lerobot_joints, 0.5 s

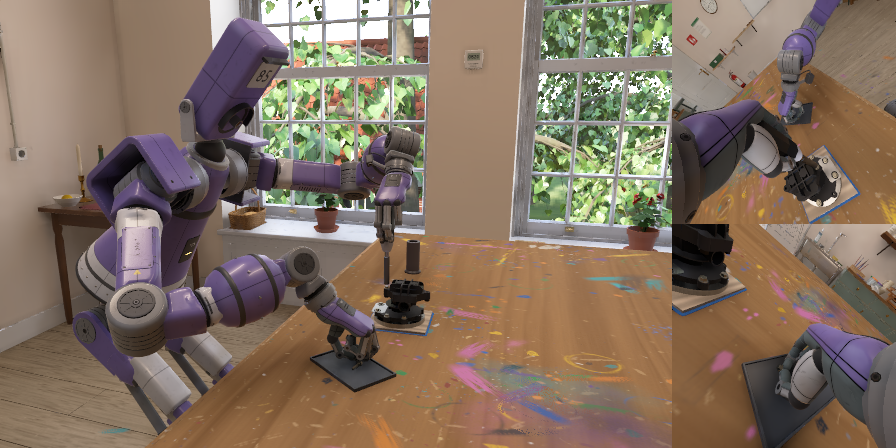R joints 70 48 -49 119 32 -75 47, 518 -162 758, 1 1 -100, 99 15 1, 0, tips 18 40 105, 19 54 107, 6 45 63, -10 43 56. L joints 110 36 -56 95 100 -84 -35, 524 62 961, 6 -1 -100, 1 100 -1, 21, tips 15 -29 124, 24 -67 125, 5 -63 125, -10 -43 56. Torso joints 315. Base. Camera 816 -1068 1256, -34 91 -22, 94 34 -1
{"right_j1.pos": 69.6, "right_j2.pos": 48.5, "right_j3.pos": -49.1, "right_j4.pos": 119.0, "right_j5.pos": 32.2, "right_j6.pos": -75.3, "right_j7.pos": 47.3, "right_grip.pos": 0, "right_thumb_x.pos": 18.1, "right_thumb_y.pos": 39.7, "right_thumb_z.pos": 105.2, "right_index_x.pos": 18.9, "right_index_y.pos": 54.1, "right_index_z.pos": 107.1, "right_middle_x.pos": 6.4, "right_middle_y.pos": 45.2, "right_middle_z.pos": 62.8, "right_ring_x.pos": -10.1, "right_ring_y.pos": 43.0, "right_ring_z.pos": 55.6, "left_j1.pos": 110.1, "left_j2.pos": 36.3, "left_j3.pos": -56.1, "left_j4.pos": 94.7, "left_j5.pos": 99.5, "left_j6.pos": -83.8, "left_j7.pos": -35.2, "left_grip.pos": 21, "left_thumb_x.pos": 15.1, "left_thumb_y.pos": -29.2, "left_thumb_z.pos": 123.9, "left_index_x.pos": 23.7, "left_index_y.pos": -66.8, "left_index_z.pos": 125.4, "left_middle_x.pos": 5.1, "left_middle_y.pos": -62.8, "left_middle_z.pos": 124.6, "left_ring_x.pos": -10.3, "left_ring_y.pos": -43.2, "left_ring_z.pos": 55.8, "t1.pos": 315.5, "forward.pos": 0.0, "left.pos": 0.0, "turn_left.pos": 0.0}

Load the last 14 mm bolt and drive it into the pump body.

{"right_j1.pos": 73.3, "right_j2.pos": 48.6, "right_j3.pos": -45.0, "right_j4.pos": 122.4, "right_j5.pos": 38.3, "right_j6.pos": -79.8, "right_j7.pos": 48.5, "right_grip.pos": 0, "right_thumb_x.pos": 19.2, "right_thumb_y.pos": 44.3, "right_thumb_z.pos": 103.3, "right_index_x.pos": 19.9, "right_index_y.pos": 48.3, "right_index_z.pos": 103.9, "right_middle_x.pos": 6.3, "right_middle_y.pos": 45.3, "right_middle_z.pos": 63.4, "right_ring_x.pos": -10.1, "right_ring_y.pos": 43.2, "right_ring_z.pos": 56.3, "left_j1.pos": 110.8, "left_j2.pos": 37.8, "left_j3.pos": -54.2, "left_j4.pos": 95.2, "left_j5.pos": 100.0, "left_j6.pos": -82.7, "left_j7.pos": -29.4, "left_grip.pos": 6, "left_thumb_x.pos": 19.4, "left_thumb_y.pos": -61.1, "left_thumb_z.pos": 110.8, "left_index_x.pos": 21.1, "left_index_y.pos": -47.9, "left_index_z.pos": 118.6, "left_middle_x.pos": 5.2, "left_middle_y.pos": -51.2, "left_middle_z.pos": 119.6, "left_ring_x.pos": -10.3, "left_ring_y.pos": -43.3, "left_ring_z.pos": 55.8, "t1.pos": 315.5, "forward.pos": -0.1, "left.pos": -0.1, "turn_left.pos": 0.0}
